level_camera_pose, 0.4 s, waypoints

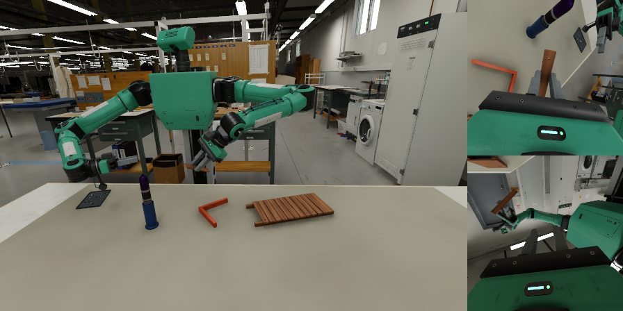R -420 312 877, 92 -6 38, -37 14 92, 32. L -152 316 793, -69 73 2, -54 -53 65, 19. Base. Camera 515, -1 33 94, 100 4 0
R395578469592494538463514592032 L462579448431573502446447565019 B500500500

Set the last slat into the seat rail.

R382574470577540549437536569033 L483588441456590497416460536000
